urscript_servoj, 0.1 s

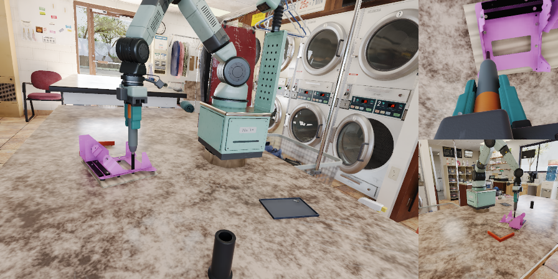R joints 12 37 34 117 -35 36 26, 410 78 184, 0 0 -100, 34 -94 0, 30. Camera 500 835 371, -42 -86 -28, -91 41 10
servoj([0.2110, 0.6530, 0.5929, 2.0415, -0.6157, 0.6298, 0.4499])
rq_move(175)

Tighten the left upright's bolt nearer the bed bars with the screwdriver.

servoj([0.2449, 0.6007, 0.6366, 2.0396, -0.5666, 0.6763, 0.4121])
rq_move(255)
